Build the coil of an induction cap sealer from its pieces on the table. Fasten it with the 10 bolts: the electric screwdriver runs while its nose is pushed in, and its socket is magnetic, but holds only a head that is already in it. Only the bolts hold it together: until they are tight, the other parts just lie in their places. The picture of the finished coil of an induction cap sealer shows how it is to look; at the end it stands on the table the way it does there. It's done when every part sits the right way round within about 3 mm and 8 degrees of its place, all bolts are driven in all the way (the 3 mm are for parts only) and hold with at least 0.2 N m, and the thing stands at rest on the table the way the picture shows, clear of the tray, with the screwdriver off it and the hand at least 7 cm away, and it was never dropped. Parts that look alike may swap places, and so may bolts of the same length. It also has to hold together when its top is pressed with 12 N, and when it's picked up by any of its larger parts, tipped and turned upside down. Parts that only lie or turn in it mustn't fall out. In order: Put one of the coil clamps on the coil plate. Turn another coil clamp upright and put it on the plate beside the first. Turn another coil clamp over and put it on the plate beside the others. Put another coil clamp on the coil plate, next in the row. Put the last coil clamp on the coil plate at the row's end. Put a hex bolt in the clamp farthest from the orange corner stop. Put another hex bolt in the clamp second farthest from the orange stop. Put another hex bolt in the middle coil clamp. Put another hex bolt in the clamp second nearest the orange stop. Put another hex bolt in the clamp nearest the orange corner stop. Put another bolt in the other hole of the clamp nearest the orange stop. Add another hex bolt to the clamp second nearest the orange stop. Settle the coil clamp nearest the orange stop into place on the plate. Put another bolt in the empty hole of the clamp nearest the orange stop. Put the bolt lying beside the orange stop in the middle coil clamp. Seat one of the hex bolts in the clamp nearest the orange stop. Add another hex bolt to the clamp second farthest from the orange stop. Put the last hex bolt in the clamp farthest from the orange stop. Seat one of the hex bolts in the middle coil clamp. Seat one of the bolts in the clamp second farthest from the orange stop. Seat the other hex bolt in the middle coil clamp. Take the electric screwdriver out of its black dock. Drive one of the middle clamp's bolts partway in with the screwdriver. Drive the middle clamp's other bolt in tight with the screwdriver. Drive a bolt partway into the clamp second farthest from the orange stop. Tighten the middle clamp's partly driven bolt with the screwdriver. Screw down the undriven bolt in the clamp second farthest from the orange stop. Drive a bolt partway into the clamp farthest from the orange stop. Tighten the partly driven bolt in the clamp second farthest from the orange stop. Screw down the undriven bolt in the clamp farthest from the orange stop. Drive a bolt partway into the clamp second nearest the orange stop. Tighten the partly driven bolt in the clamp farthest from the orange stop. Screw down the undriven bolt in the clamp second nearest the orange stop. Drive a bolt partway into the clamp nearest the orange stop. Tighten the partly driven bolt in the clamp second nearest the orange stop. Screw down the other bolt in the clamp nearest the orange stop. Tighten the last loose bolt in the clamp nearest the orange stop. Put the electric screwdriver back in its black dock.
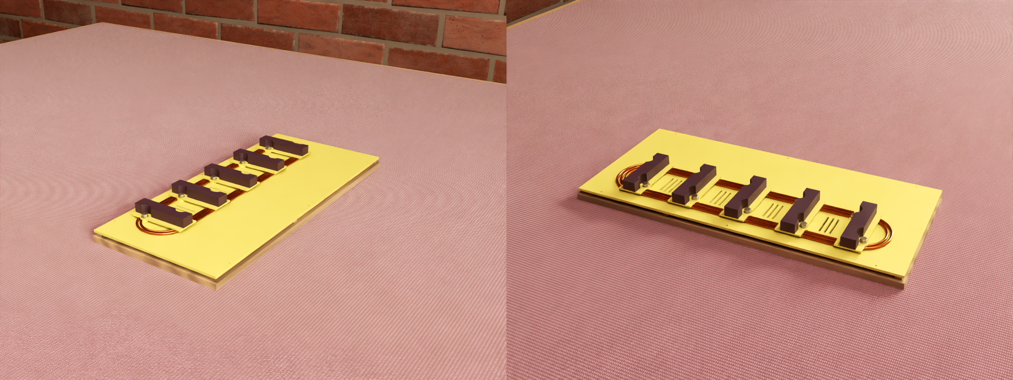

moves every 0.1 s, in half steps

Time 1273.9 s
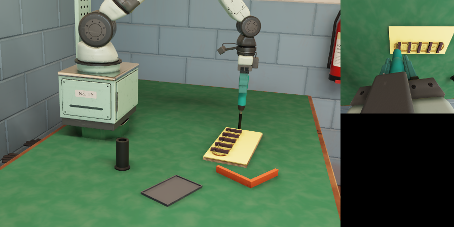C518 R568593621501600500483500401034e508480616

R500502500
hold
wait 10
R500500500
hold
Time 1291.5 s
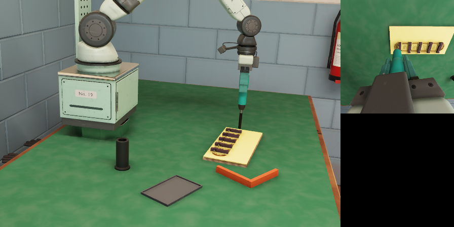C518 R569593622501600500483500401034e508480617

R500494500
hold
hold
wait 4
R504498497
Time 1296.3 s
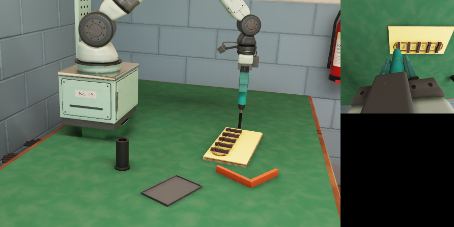C518 R568592621501600500483500401034e507479616

hold
hold
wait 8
R500500500
R502500502
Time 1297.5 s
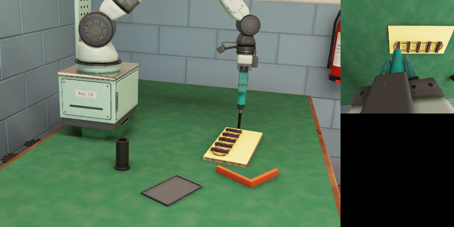C518 R568592621501600500483500401034e507479616

R502502502498500502500
R500502502
R500504500
R500504500
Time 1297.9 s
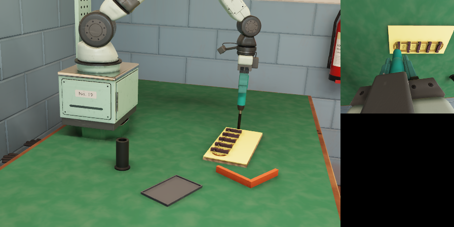C518 R568593621499600499483499401034e508480617

R500502500
R500500500
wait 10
R500500500
R500502500
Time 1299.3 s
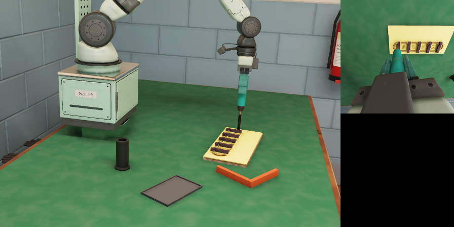C518 R568594621500600499483499401034e508480617

R500502500
hold
R500500500
hold
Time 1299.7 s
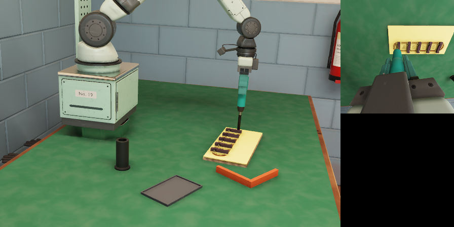C518 R568594621499600499483499401034e508480617

R500500500
hold
R500500500
hold
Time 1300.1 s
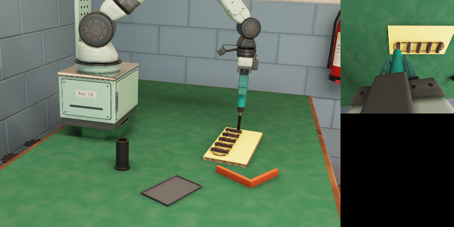C518 R568595621500600499483499401034e508481617

hold
hold
hold
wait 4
R502500500
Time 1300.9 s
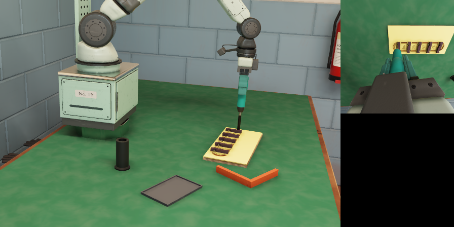C518 R568595621500600499483499401034e508481617

R502500502
hold
hold
hold
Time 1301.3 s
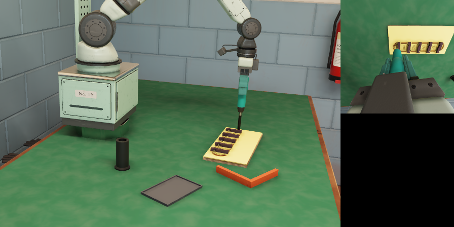C518 R568595621499600499483499401034e509481617

hold
hold
hold
hold
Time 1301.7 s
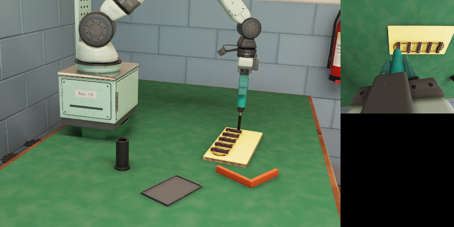C518 R568595621499600499483499401034e509481617

R500502500
R500504500
R500508500
hold
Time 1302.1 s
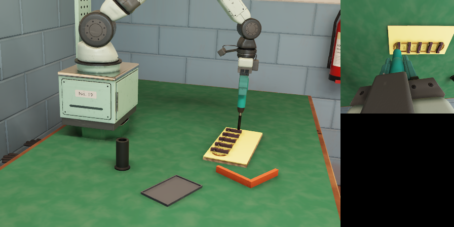C518 R568595621499600499483499401034e509481617

R500506500
R500506500
R500508500
hold
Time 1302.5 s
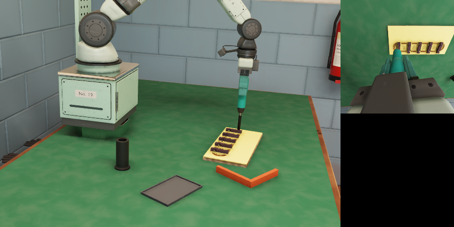C518 R568596621499600499483499401034e509481617

hold
R500508500
hold
hold
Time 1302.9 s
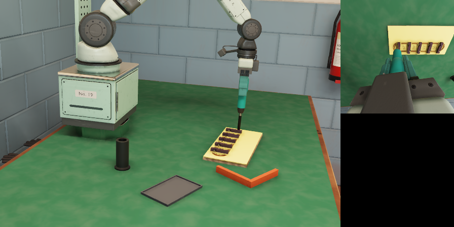C518 R568596621499600499483499401034e509482617

R500508500
hold
hold
hold
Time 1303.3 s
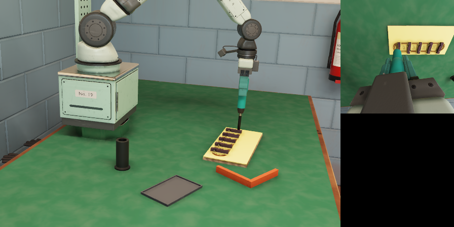C518 R568596621499600499483499401034e509482617

R500502500
R500498500
hold
hold
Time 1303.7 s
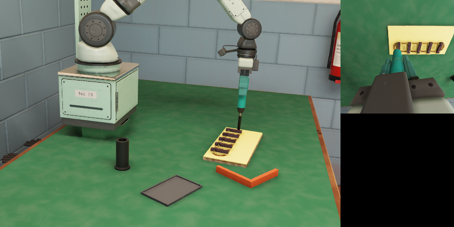C518 R568595621499600499483499401034e509481617

hold
hold
hold
hold
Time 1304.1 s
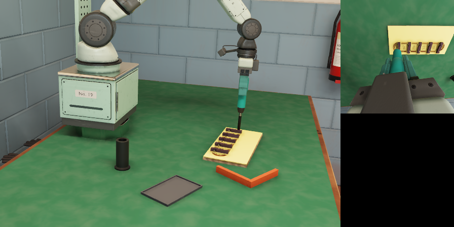C518 R568595621499600499483499401034e509481617

hold
hold
hold
hold
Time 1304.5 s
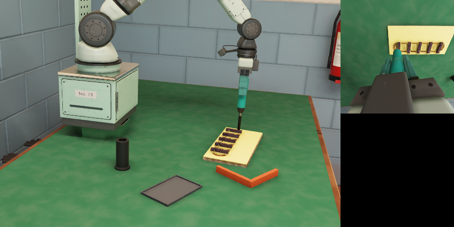C518 R568595621499600499483499401034e509481617

hold
hold
hold
hold
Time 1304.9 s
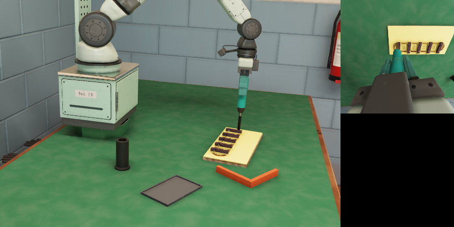C518 R568595621499600499483499401034e509481617

R498502500
R498502502500500498500
R499502506498500498500
R504502509494500501500
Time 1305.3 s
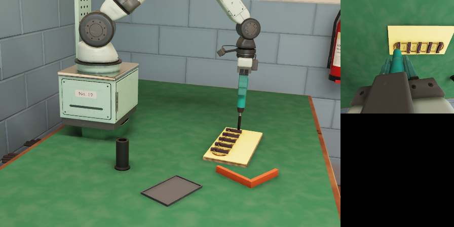C518 R568595622500600497483497402034e509481618

R506502513491500504500
R507502517489500504500
R508504519487500505500
R506504521487500505500
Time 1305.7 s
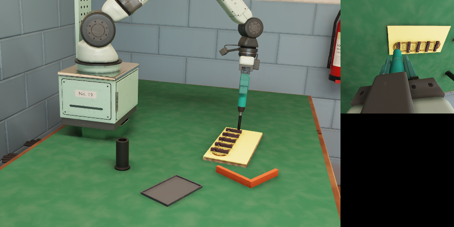C518 R570596625495599487483486402034e510484626

R506506521487500505500
R508506521485500505500
R508508521485500505500
R508508521487500505500
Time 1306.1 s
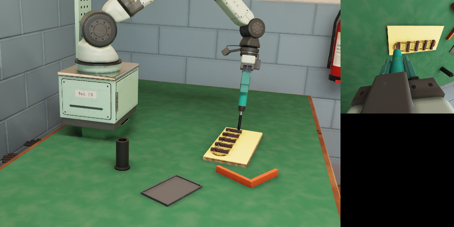C518 R571597630491596475484474405034e512489634

R508508521485500507500
R506510521485500507500
R506508519487500505500
R506508519489500504500
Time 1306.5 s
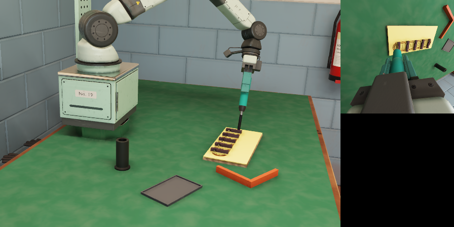C518 R573598634487592463486461409034e515496642

R505506515491500504500
R502504512494500503500
R501502508496500503500
R501500506
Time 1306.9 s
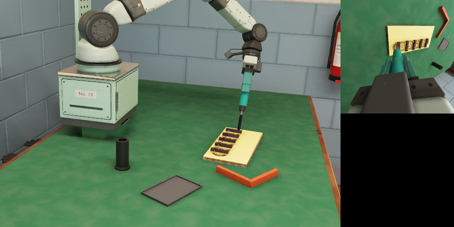C518 R573599636485589458487456411034e516501646

R501498506
R501494506500502500500
R503486504500502500500
R502478500502500500500
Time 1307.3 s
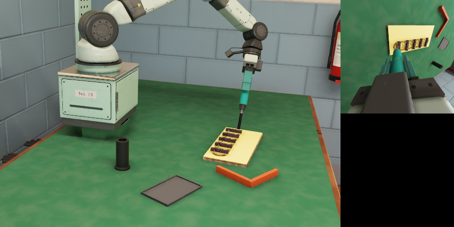C518 R574597637485590458486456411034e516501646

R494474481509498496500
R484472458519498492500
R479474441527500491500
R477478433531500490500
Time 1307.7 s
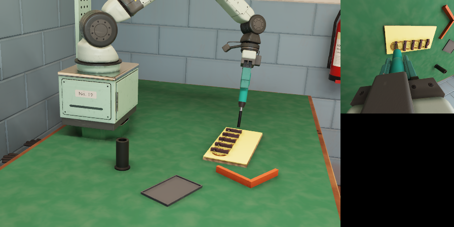C518 R570592627491596473485472405034e512489637

R474484427531500490500
R473490430528500489500
R475496433526502489500
R478502437525502491500
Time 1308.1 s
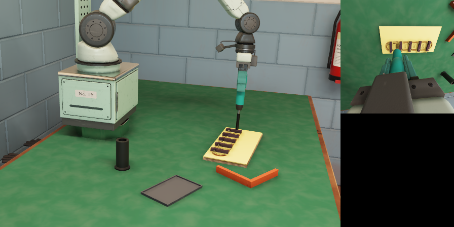C518 R565591612499600494483494402034e506478618

R484506458517500495500
R493508483508500499500
R498506498
hold
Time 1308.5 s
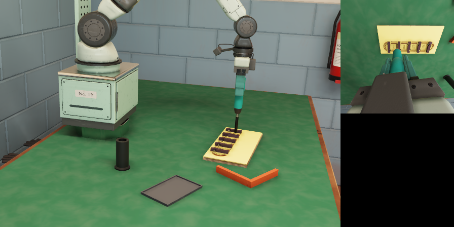C518 R563593609500600500483500401034e505477610

R500498498
hold
hold
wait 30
R500500500502500498500
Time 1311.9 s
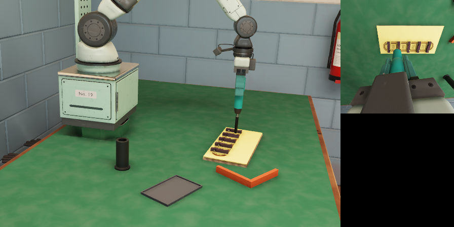C518 R563592608500600500483500401034e505477610

R498502498
R498504498
R500506500
R500508500
